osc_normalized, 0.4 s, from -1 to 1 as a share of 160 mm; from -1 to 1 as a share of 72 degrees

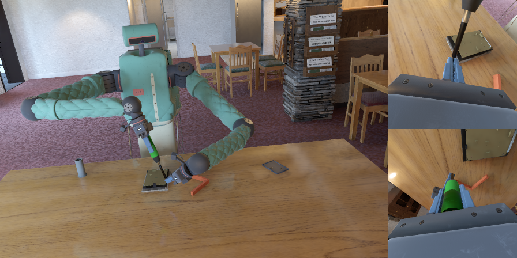R 758 63 228, 24 32 -92, -97 5 -23, 35. L 802 123 87, -47 -67 -58, -82 58 0, 2. Base. Camera 2022 223 828, -92 2 -38, 6 100 -8

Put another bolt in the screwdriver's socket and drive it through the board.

[0.001, 0.013, 0.002, -0.064, -0.090, 0.257, 0.99, 0.000, 0.000, 0.000, 0.000, 0.000, 0.000, 0.94, 0.000, 0.000, 0.000]
